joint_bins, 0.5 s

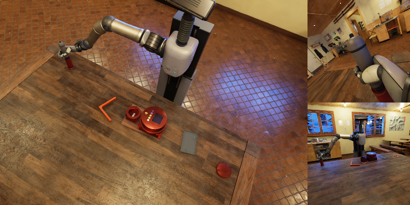R joints 149 74 -59 70 125 -57 -67, 309 -717 147, 98 1 -21, 0 -100 -4, 0, tips 13 44 99, 17 48 104, 4 45 103, -10 47 103. Torso joints 752. Base. Camera 906 182 1168, -50 -16 -85, -46 88 10

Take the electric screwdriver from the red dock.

133 100 107 148 138 120 141 0 127 120 134 129 133 131 128 130 130 128 127 128 128 128 128 128
